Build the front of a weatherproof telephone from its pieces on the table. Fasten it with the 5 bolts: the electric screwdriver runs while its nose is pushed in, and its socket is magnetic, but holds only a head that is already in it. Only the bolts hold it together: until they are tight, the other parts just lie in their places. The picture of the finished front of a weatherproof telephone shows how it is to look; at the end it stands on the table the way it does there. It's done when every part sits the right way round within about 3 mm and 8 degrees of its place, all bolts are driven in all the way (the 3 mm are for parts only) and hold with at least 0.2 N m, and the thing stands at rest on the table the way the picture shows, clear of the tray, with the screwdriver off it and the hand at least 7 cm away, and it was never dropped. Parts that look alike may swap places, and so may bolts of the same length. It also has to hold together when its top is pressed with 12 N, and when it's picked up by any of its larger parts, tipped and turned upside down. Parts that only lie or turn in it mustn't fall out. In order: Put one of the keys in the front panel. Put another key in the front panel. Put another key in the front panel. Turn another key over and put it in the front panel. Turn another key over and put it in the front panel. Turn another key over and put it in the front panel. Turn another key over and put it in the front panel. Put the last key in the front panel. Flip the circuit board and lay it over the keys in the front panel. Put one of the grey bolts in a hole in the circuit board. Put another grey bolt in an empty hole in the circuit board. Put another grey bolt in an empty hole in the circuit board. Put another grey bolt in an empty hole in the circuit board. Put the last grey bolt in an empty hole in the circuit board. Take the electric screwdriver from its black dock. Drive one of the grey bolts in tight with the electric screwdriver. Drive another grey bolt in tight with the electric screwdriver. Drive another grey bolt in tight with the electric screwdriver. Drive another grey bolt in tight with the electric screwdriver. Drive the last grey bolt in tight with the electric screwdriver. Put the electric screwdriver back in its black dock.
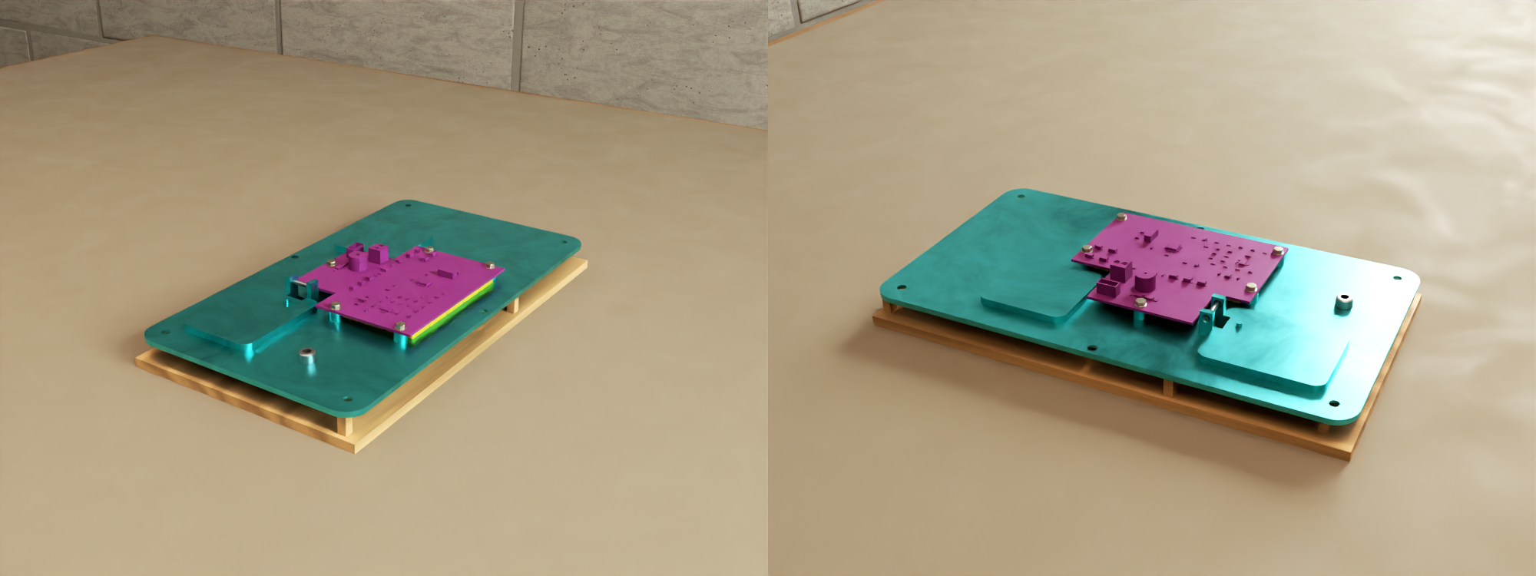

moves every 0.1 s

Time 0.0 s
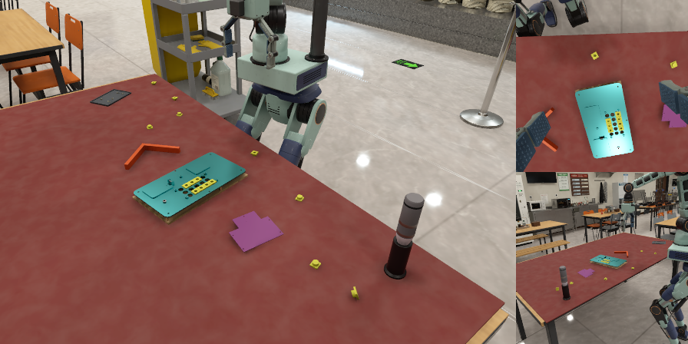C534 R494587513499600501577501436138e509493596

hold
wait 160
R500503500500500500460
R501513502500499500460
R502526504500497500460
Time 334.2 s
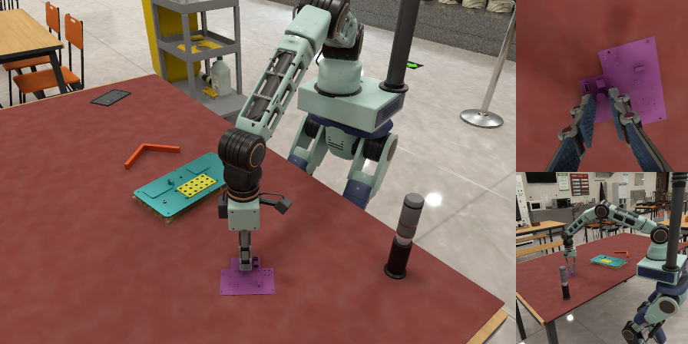C534 R492660402500600502503502400017e533546465

hold
hold
hold
R500500500500500500496
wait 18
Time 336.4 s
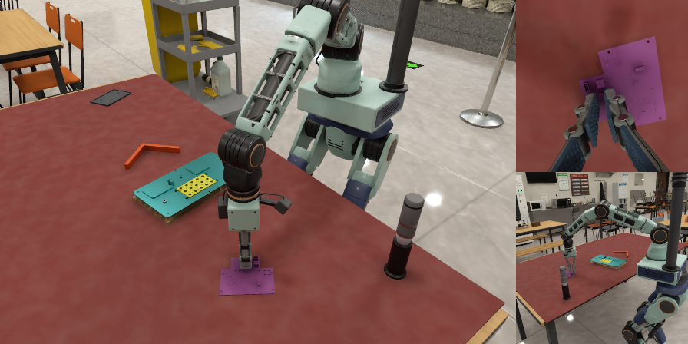C534 R492661402500600502503502400011e533546465

R500497500
R499487501
R496477506500498500500
R490472516500495499500
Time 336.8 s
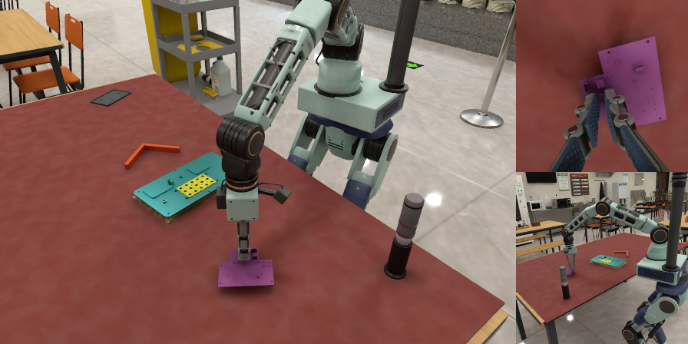C534 R491654404499600502505502400011e533542467

R484475526500492499500
R478483536500490500500
R476492541501488500500e490478519
R475496542501488500500
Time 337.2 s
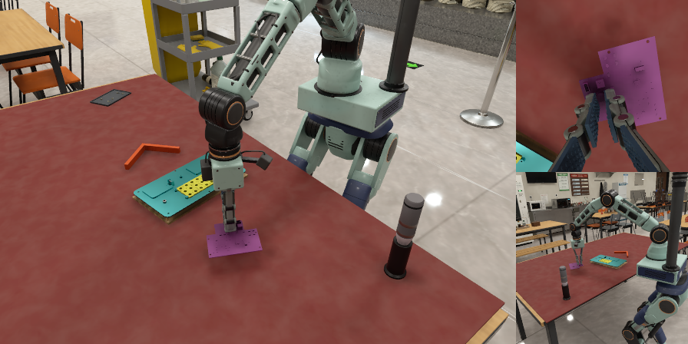C534 R481647420499600502521502402011e529531475

R474497542500488500500
R475497541500488500500
R476496540501488500500
R478495537501488500500
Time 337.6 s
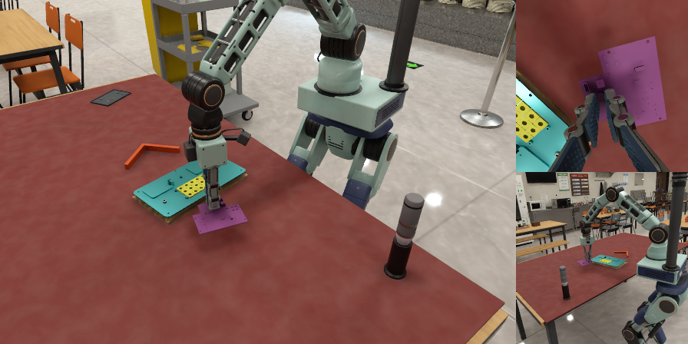C534 R471646438499600502539502408011e523524485

R477496538500488500500
R477496541500488500500
R478496543500488499500
R478495542500488500500
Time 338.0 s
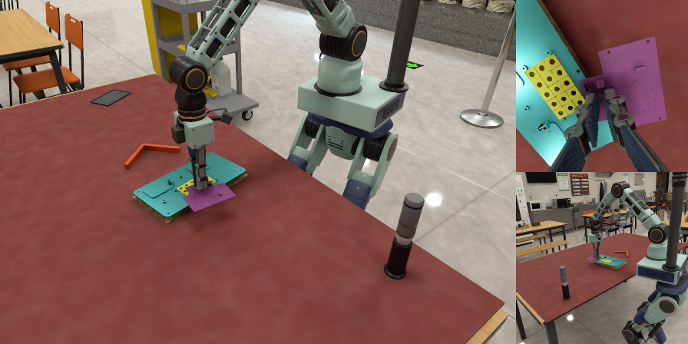C534 R461644457499600501556501417011e517519495

R477494541501488500500
R477495539501488500500
R477499539500489500500
R478506535500490500500
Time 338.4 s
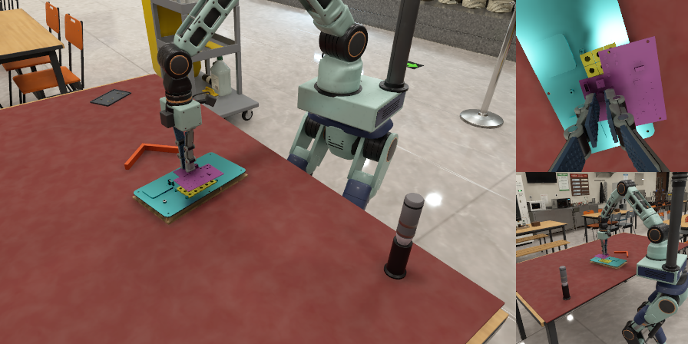C534 R451643474499600501569501428011e511517505

R483512526500492500500
R490517514
R496516506
R499509501
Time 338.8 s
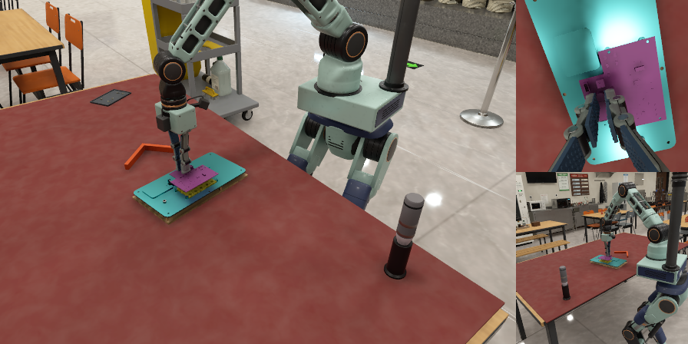C534 R447649480499600501573501432011e505520508

R500503500500499500500
R500500500
hold
hold
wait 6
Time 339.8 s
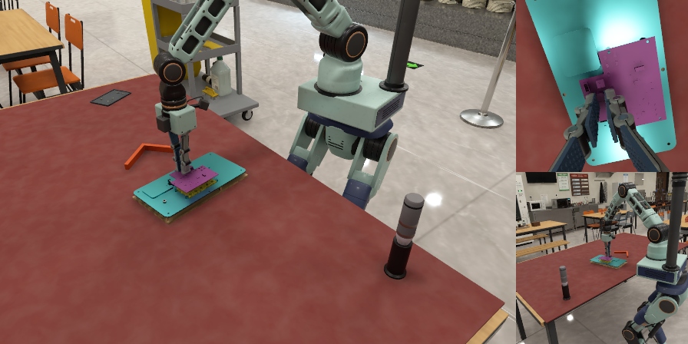C534 R447649480499600501574501433011e505521508

hold
R501501500
R501503500500500501500
R501505500
R500505500
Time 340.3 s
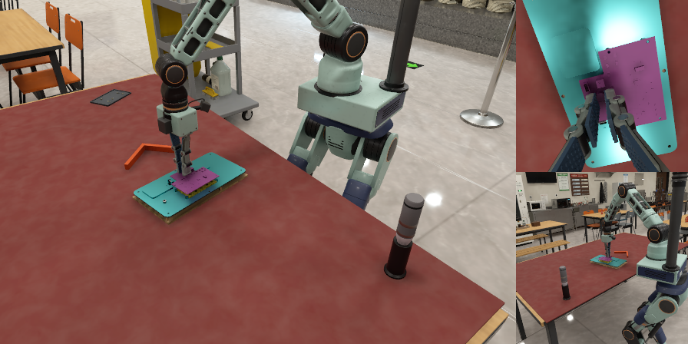C534 R447651480498600501574502433011e505521507

R500505500
R500505500
R500504500
R499504500
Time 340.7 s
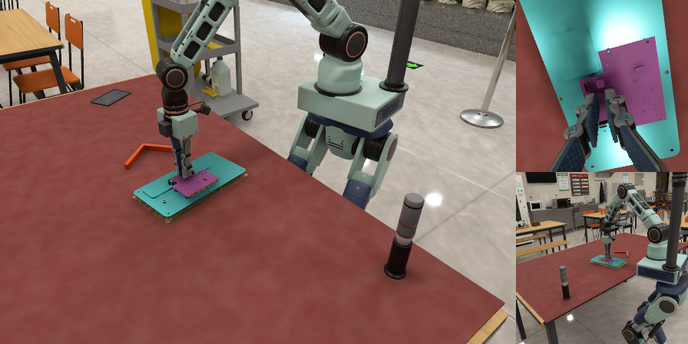C534 R447653480498600501574502433011e504522507

R499505500
R500505500
R500504500
R500500500
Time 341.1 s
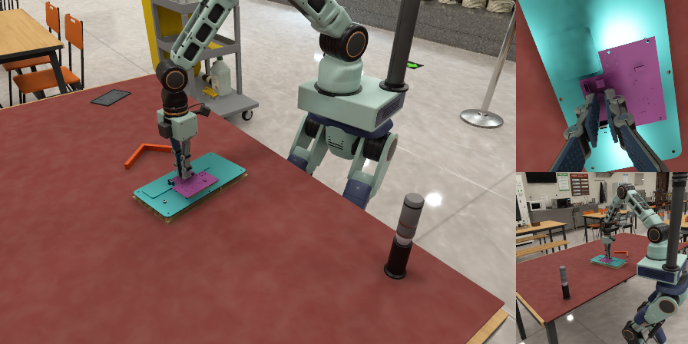C534 R447654480498600501574502433011e503523507

hold
hold
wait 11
R501500500
hold
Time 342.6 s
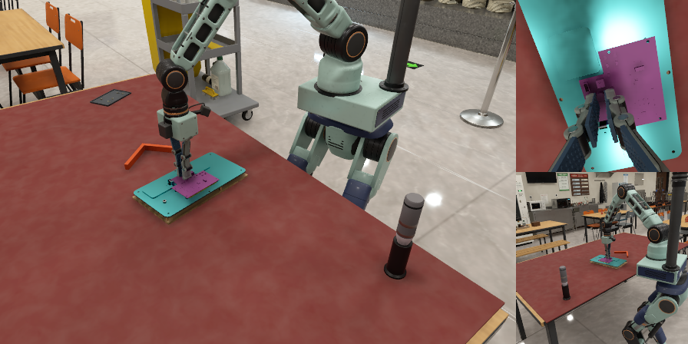C534 R447654480498600501574502433011e503523507

hold
R500499501
hold
R500500500
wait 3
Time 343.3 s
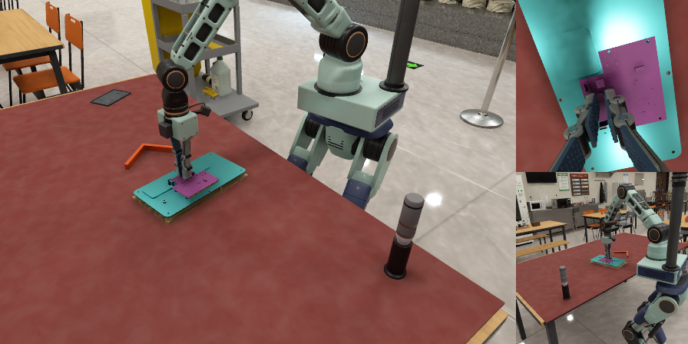C534 R447654480498600501574502433011e503522507

hold
R500500500500500500514
R500500500500500500506
hold
hold
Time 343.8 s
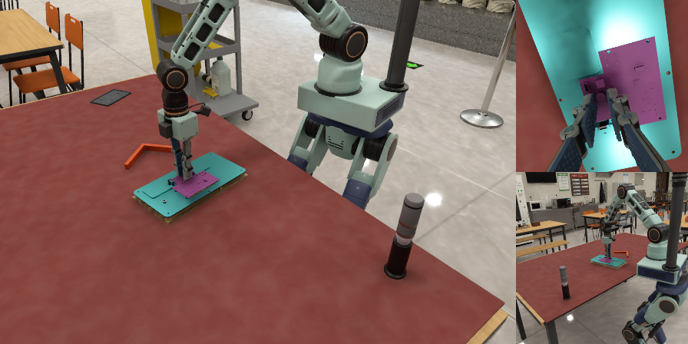C534 R447654480498600501574502433017e503522507

R500497500
R500490500
R500485500
R499484500
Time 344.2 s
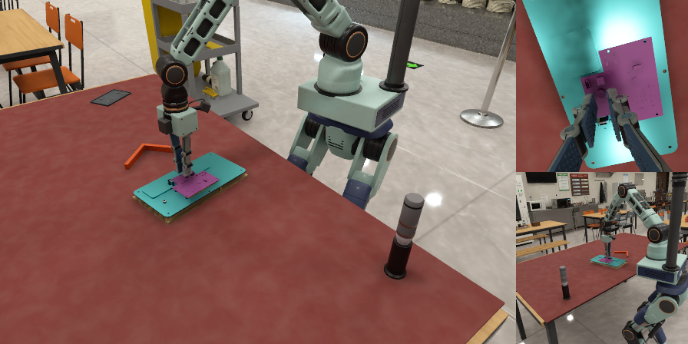C534 R447650480498600501574502433017e505520508

R499488501
R500493501
R500498500
hold
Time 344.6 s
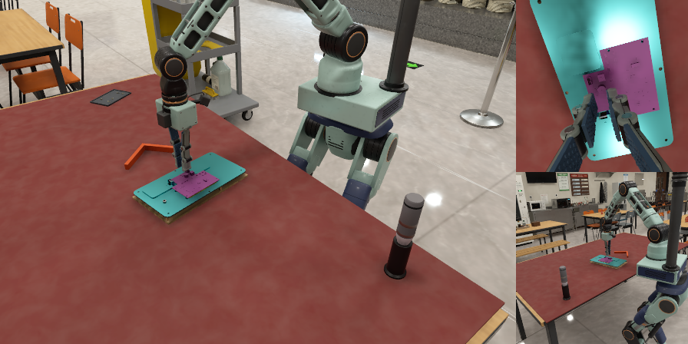C534 R447647480498600501574502433017e506519509

hold
hold
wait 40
B500498500
B499495500
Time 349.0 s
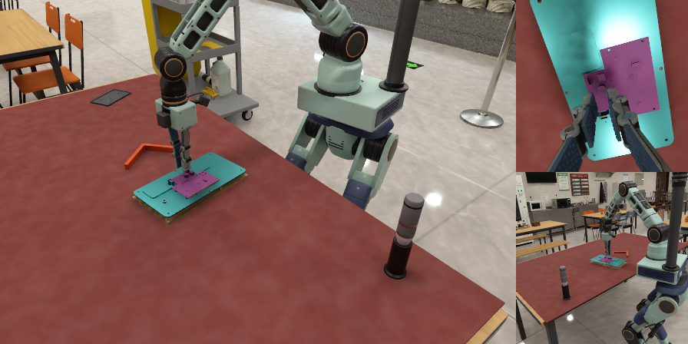C534 R447647480498600501574502433017e506519509

B498492500
B497489500
B497486500
B496483500
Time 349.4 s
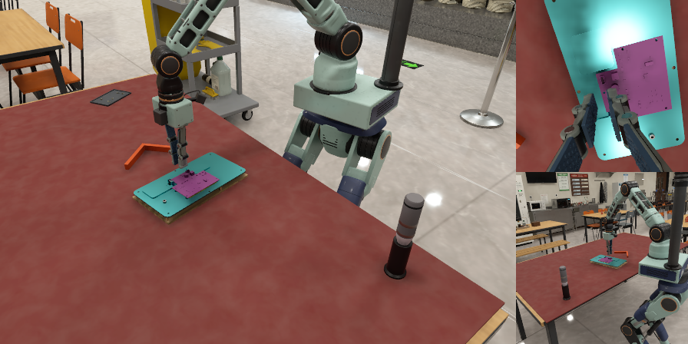C534 R443647485498600501574502433017e503519513

B495481500
B495478500
B495476500
B494474500
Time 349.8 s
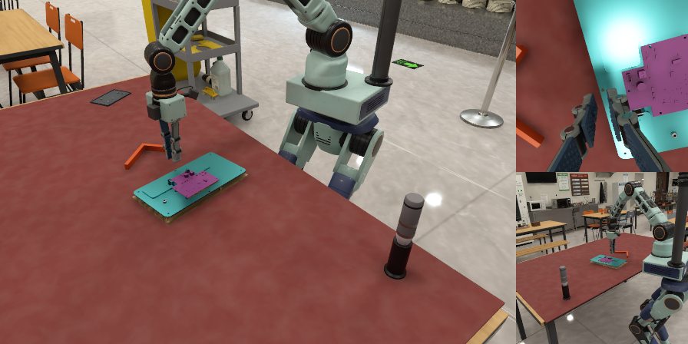C534 R437647493498600501574502433017e497519520

B493472500
B493469499
B493467499
B492466500
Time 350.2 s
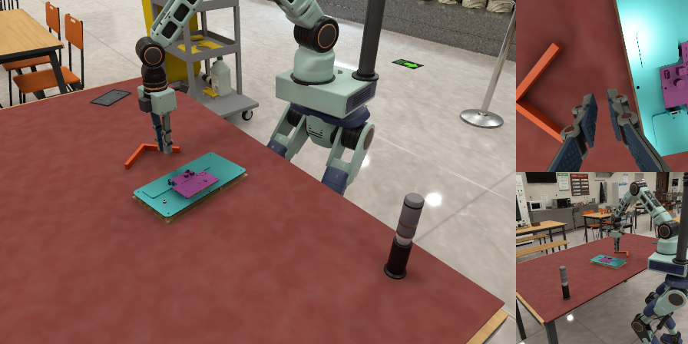C534 R429647505498600501574502432017e489519531

B492465500
B492464500
B491462500
B491461500
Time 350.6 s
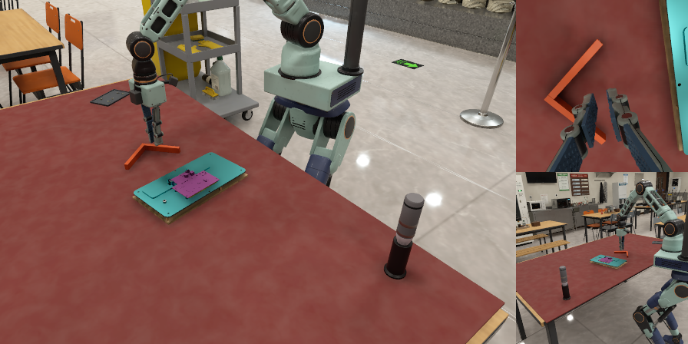C534 R419647518498600501574502432017e479519545

B491461500
B491461500
B491461500
B491462499
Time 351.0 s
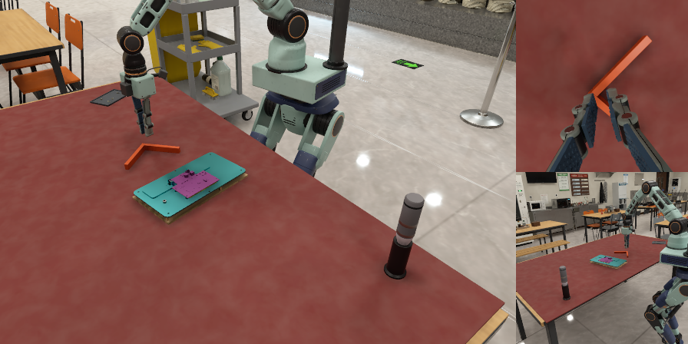C534 R408647532498600501574502432017e469519559

B491462499
B491462500
B492463500
B492465500
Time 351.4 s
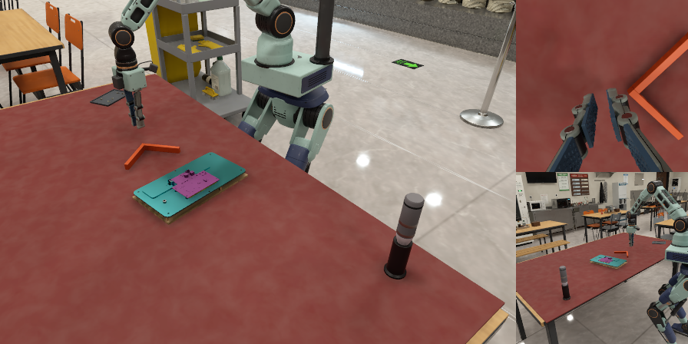C534 R398647546498600501574502432017e459519573

B492466500
B492467500
B493469500
B494471500
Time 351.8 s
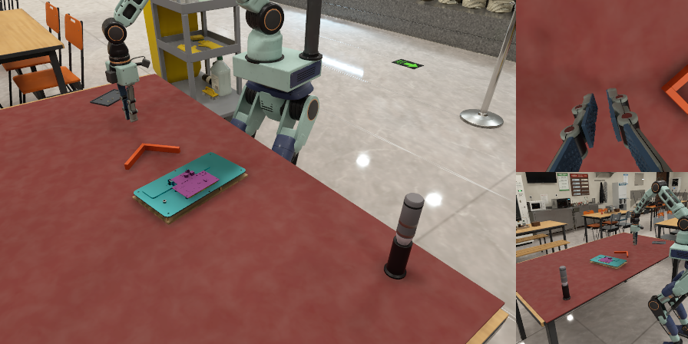C534 R389647558498600501574502432017e450519585

B494473500
B494476500
B495479500
B495481500
